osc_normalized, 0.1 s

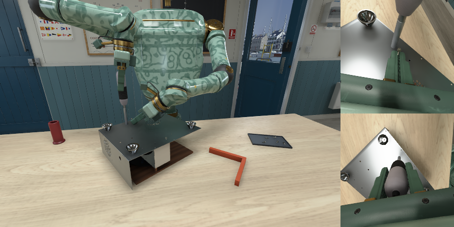R 385 -218 255, 3 -17 -99, -100 -9 -2, 31. L 393 -179 121, -33 -73 -60, -91 41 -1, 2. Base. Camera 980 -120 364, -93 13 -35, 14 99 -1

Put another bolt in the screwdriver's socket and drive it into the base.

[0.000, 0.000, 0.000, 0.000, 0.000, 0.000, 0.61, 0.000, 0.000, 0.000, 0.000, 0.000, 0.000, 1.00, 0.000, 0.000, 0.000]
